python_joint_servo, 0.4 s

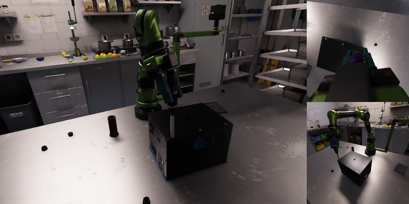R joints 21 19 -1 72 -7 86 -69, 487 -123 325, 38 16 -91, 35 -94 -2, 35. Camera 886 -369 524, -83 38 -42, 43 90 -3
arm.servo_j([0.361, 0.323, -0.013, 1.265, -0.125, 1.493, -1.206])
arm.gripper.move(0.035)

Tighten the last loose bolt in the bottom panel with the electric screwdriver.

arm.servo_j([0.313, 0.326, -0.017, 1.195, -0.192, 1.567, -1.134])
arm.gripper.move(0.025)
